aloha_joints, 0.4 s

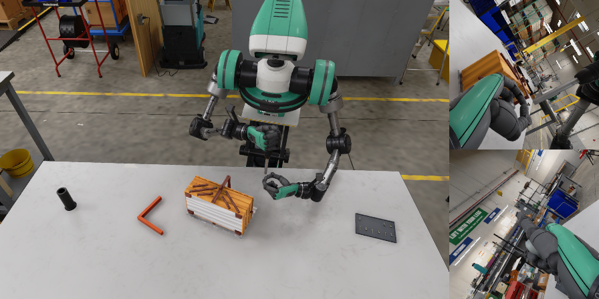R joints 43 19 -31 115 88 -34 59, 457 95 395, -34 91 21, 94 33 9, 0, tips 67 95 79, 21 34 73, 5 30 62, -11 29 60, -28 39 70. L joints 22 25 -18 92 124 -60 9, 478 41 163, -41 -89 18, -91 42 0, 0, tips 18 -41 106, 19 -53 107, 6 -45 63, -10 -43 56, -22 -41 51. Torso joints 206. Base. Camera 1273 101 1053, -70 -19 -69, -26 97 -1
[0.388, 0.443, -0.309, 1.602, 2.162, -1.051, 0.154, 0.00, 0.018, -0.041, 0.106, 0.019, -0.053, 0.107, 0.006, -0.045, 0.063, -0.010, -0.043, 0.056, -0.022, -0.041, 0.051, 0.751, 0.333, -0.541, 2.010, 1.527, -0.593, 1.025, 0.00, 0.067, 0.095, 0.079, 0.021, 0.034, 0.073, 0.005, 0.030, 0.062, -0.011, 0.029, 0.060, -0.028, 0.039, 0.070, 0.206, 0.000, 0.000, 0.000]

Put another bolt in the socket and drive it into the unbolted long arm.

[0.387, 0.443, -0.309, 1.602, 2.162, -1.051, 0.154, 0.00, 0.020, -0.047, 0.103, 0.020, -0.048, 0.105, 0.006, -0.044, 0.063, -0.010, -0.042, 0.056, -0.021, -0.041, 0.051, 0.754, 0.335, -0.541, 2.011, 1.524, -0.595, 1.028, 0.00, 0.064, 0.096, 0.080, 0.021, 0.036, 0.068, 0.005, 0.032, 0.059, -0.011, 0.030, 0.058, -0.028, 0.040, 0.068, 0.206, 0.000, 0.000, 0.000]
